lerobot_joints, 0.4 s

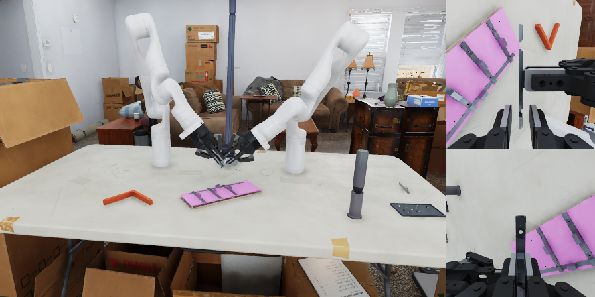R joints 5 31 -25 112 -48 30 15, 424 17 168, 0 62 -78, 0 -78 -62, 7. L joints -29 43 -51 128 -60 22 47, 384 53 160, 0 -79 -62, 0 -62 79, 20. Camera 1583 190 542, -95 -13 -28, -13 99 0
{"right_j1.pos": 5.3, "right_j2.pos": 31.1, "right_j3.pos": -24.5, "right_j4.pos": 112.4, "right_j5.pos": -47.9, "right_j6.pos": 30.4, "right_j7.pos": 15.4, "right_grip.pos": 8, "left_j1.pos": -29.4, "left_j2.pos": 43.4, "left_j3.pos": -50.6, "left_j4.pos": 127.5, "left_j5.pos": -59.6, "left_j6.pos": 22.2, "left_j7.pos": 47.0, "left_grip.pos": 23}

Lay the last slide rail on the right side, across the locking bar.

{"right_j1.pos": 5.5, "right_j2.pos": 30.1, "right_j3.pos": -24.1, "right_j4.pos": 112.7, "right_j5.pos": -47.3, "right_j6.pos": 30.6, "right_j7.pos": 14.9, "right_grip.pos": 0, "left_j1.pos": -31.8, "left_j2.pos": 39.2, "left_j3.pos": -48.2, "left_j4.pos": 127.6, "left_j5.pos": -56.6, "left_j6.pos": 27.8, "left_j7.pos": 43.2, "left_grip.pos": 23}
